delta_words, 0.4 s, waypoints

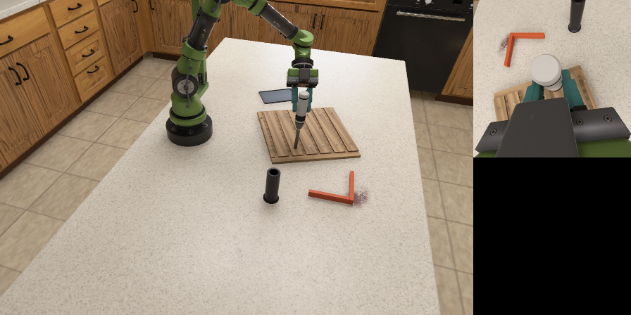R 212 594 925, -3 70 -71, -100 0 3, 32. Camera 772, 1 66 75, 100 -1 0

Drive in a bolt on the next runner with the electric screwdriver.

R left 1 up 1 ccw 1 close 9
